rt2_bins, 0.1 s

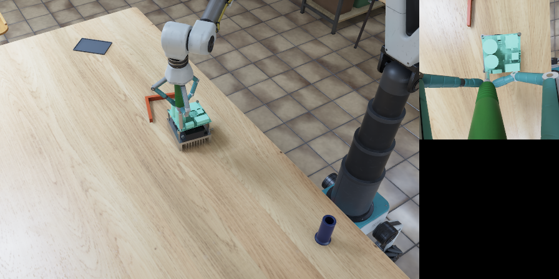R 592 -345 174, -4 -4 -100, -73 68 0, 21, tips 0 -18 165, 13 6 165, -17 8 166. Base. Camera 1096 591 1141, -38 -58 -72, -84 54 1

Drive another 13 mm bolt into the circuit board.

0 128 128 128 128 128 128 246 128 128 128 128 128 128 128 128 128 128 128 128
